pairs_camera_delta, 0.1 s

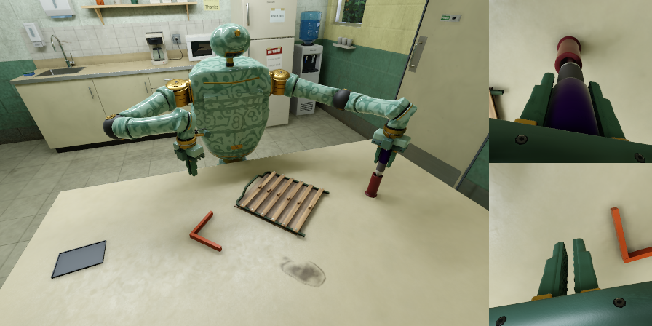R -198 34 901, 3 83 56, 81 30 -50, 9. L 543 -5 918, 4 83 56, 70 38 -61, 36. Base. Camera 692, -3 -83 -55

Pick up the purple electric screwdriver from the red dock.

R: position x=-1 y=+0 z=+0 grip=+1 | L: position x=-1 y=-29 z=-20 rotation rx=-0.1 ry=+0.1 rz=+0.0 grip=-10 | base forward=+0 left=+0 turn_left=+0.0
